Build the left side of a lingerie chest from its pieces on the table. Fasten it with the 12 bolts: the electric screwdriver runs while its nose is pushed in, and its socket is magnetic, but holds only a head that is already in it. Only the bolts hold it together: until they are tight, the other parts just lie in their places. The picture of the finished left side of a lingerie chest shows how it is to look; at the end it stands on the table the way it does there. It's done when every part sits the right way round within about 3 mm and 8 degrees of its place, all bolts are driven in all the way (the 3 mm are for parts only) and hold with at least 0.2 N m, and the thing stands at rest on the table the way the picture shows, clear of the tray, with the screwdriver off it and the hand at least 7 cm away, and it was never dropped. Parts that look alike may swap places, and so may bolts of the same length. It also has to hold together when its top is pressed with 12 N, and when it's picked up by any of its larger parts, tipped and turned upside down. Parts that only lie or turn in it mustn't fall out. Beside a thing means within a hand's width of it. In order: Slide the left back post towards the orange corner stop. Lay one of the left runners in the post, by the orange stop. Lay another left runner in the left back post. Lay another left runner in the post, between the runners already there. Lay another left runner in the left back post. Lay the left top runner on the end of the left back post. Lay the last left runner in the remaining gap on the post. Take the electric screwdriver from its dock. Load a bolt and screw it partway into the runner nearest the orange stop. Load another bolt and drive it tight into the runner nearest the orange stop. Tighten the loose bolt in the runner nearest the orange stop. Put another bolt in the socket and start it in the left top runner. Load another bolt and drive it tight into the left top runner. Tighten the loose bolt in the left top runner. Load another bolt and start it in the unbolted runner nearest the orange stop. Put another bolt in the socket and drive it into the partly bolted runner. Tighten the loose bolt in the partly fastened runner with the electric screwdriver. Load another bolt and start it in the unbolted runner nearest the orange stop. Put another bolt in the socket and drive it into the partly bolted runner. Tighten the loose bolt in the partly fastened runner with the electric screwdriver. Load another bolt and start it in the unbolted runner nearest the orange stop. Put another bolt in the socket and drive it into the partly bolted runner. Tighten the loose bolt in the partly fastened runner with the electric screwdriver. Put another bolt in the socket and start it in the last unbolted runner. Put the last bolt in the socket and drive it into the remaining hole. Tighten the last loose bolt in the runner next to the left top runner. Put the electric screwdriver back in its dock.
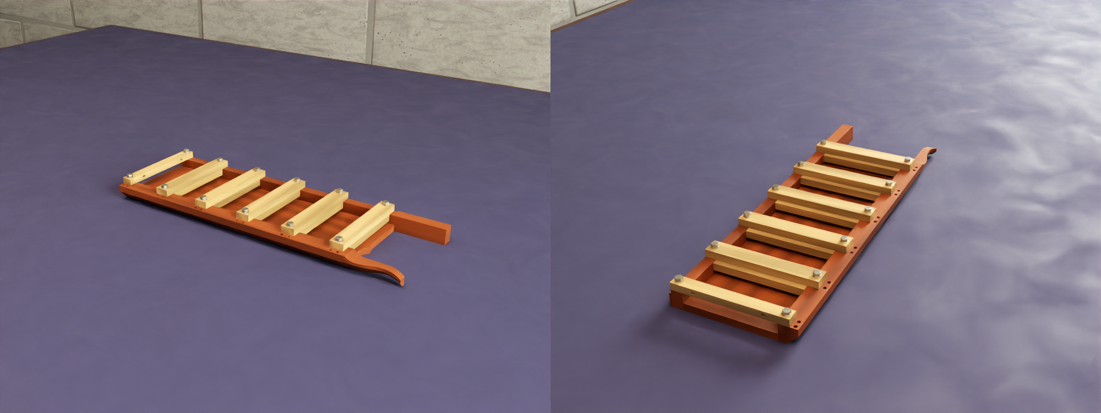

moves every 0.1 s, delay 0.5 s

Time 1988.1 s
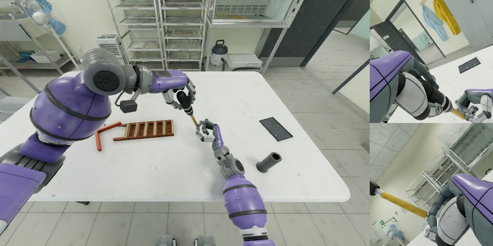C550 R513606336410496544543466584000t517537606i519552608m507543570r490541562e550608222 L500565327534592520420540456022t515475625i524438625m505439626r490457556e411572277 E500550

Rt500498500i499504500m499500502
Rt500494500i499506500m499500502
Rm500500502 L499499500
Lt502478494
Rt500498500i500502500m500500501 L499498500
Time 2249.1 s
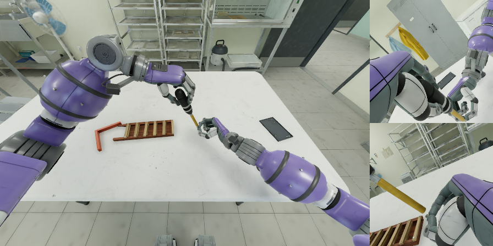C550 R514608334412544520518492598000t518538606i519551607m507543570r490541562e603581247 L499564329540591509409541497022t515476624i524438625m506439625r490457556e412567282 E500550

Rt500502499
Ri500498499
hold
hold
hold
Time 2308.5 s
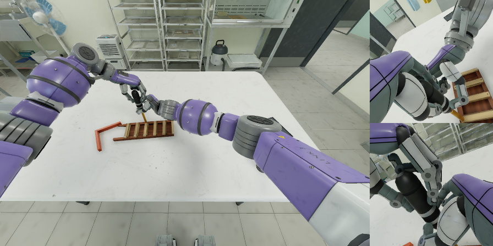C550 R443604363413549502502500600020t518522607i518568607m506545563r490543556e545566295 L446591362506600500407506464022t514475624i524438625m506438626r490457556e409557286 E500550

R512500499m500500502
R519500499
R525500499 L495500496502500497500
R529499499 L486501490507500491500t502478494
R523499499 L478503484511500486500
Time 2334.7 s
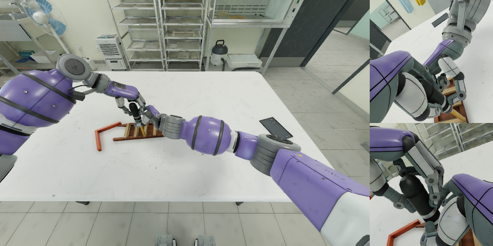C550 R447601341413549502502500600014t517527607i517567606m506545562r490543556e559577288 L449590341504600500406504467022t514475624i524438625m505439625r490457556e396561271 E500550

hold
hold
hold
Ri504482491
hold
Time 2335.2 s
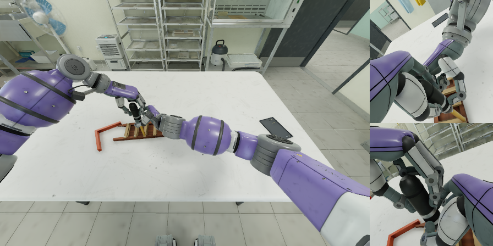C550 R447601341413549502502500600014t517527607i517567606m506545562r490543556e559577288 L449590341504600500406504467022t514475624i524438625m505439625r490457556e396561271 E500550

Ri503482491
Lt502477494
Lt501477494
hold
hold
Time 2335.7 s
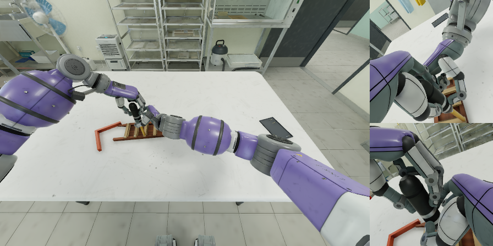C550 R447602341413549501502501600014t518527606i520567607m506545562r490543556e559577288 L449590341504600500406504467022t516476624i523438625m505440625r490457556e396561271 E500550

hold
hold
hold
hold
hold
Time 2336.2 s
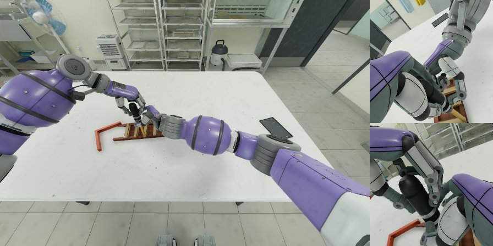C550 R447601341413549501502501600014t517527607i519567607m506545562r490543556e559577288 L449590341504600500406504467022t515476624i523438625m505439625r490457556e396561271 E500550

Rt502519490
hold
hold
R499502500 L501501500
R499504501 L501503500m501510496
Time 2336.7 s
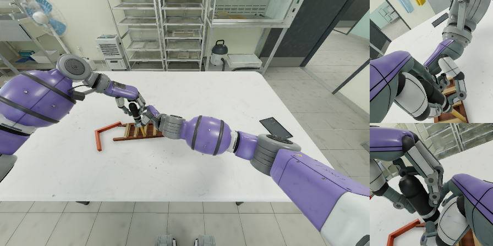C550 R447601341413549501502501600014t517527607i519567607m506545562r490543556e559577288 L449590341504600500406504467022t515476624i523438625m505439625r490457556e396561271 E500550

R499507501 L501504500
R499508501 L501505500t502477493
R499508501 L501505500i498509497
R499507500
L500503499
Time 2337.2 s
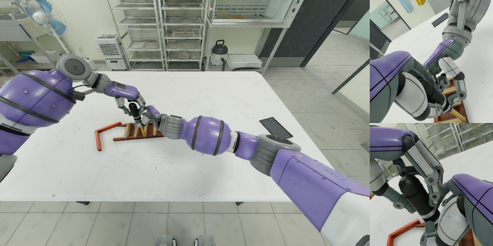C550 R447602341413549502502500600014t517527607i519567607m506545562r490543556e559577287 L449591341504600500406504467022t515476624i523438625m505439625r490457556e396561271 E500550

hold
R499506501 L500504500
L500504500
hold
R499506501 L500504500
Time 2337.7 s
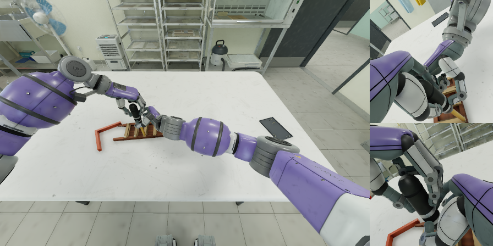C550 R447603341413549502502500600014t519527607i519567606m506545562r490543556e558578287 L449592341504600500406504467022t514476624i523438625m507439625r490457556e396561270 E500550

hold
Lt503477494
hold
hold
hold
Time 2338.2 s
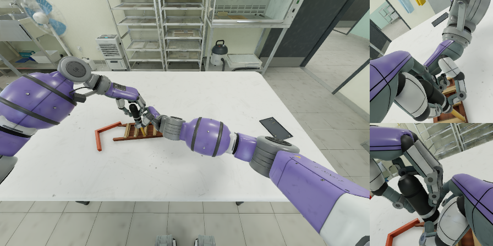C550 R447603341413549502502500600014t519526607i519567606m506545562r490543556e558578287 L449592341504600501406504467022t514476624i523438625m507439625r490457556e396561270 E500550

hold
Lt504476493
R499502501 L501500499
R499501501 L501498499
R500500502 L501497499t502476493
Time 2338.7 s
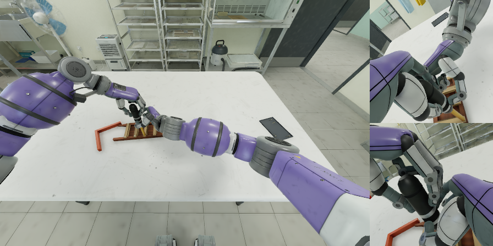C550 R447603341413549502502500600014t519526607i519567606m506545562r490543556e558578287 L449592341504600501406504467022t514476624i523438625m507439625r490457556e396561270 E500550

R501501504t503519493i502481489 L501497499t498476493i500509497m499509496
hold
R500502502t501520491i502483491
hold
hold
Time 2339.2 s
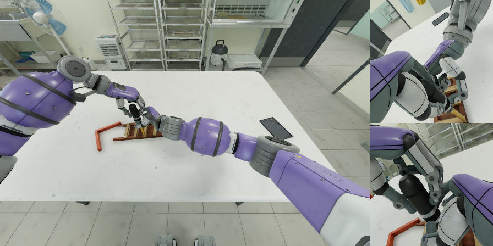C550 R447603341413549501501500600014t517527605i519567607m506545562r490543556e558578287 L449591341504600500406504466022t518476624i523438625m507440625r490457556e396561270 E500550

hold
Ri499483491
hold
hold
Li498508498m500511495
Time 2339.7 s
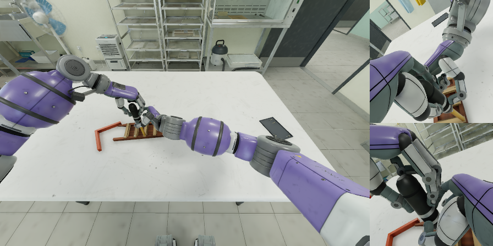C550 R447603341413549501502501600014t520526606i522566607m506545562r490543556e558578287 L449591341504600500406504467022t515476624i524438625m506440625r490457556e396561270 E500550

Lt503477494
hold
hold
Lt504477493
Li499509497
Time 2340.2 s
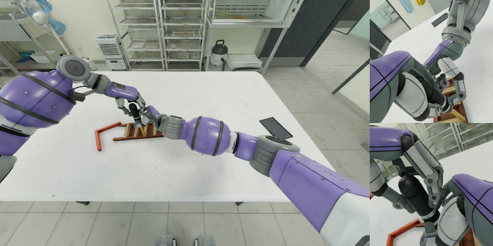C550 R447602341413549501502500600015t518526607i517566606m506545562r490543556e558578287 L449591341504600500406504467022t514476624i524438625m506439626r490457556e396561270 E500550

Ri503484491
hold
hold
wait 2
Rt501521490
hold
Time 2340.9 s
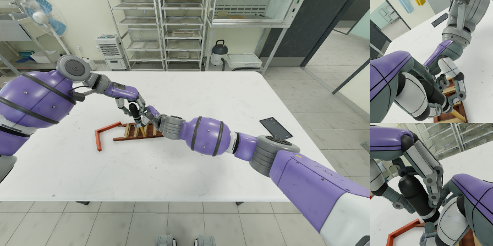C550 R447602341413549502502500600015t518526607i517566606m506545562r490543556e558578287 L449591341504600500406504467022t515476624i524438625m506439626r490457556e396561270 E500550

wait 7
Lt504477494
hold
hold
Lt504477493
hold
hold
hold
hold
hold
hold
Lt505477493
hold
hold
hold
hold
hold
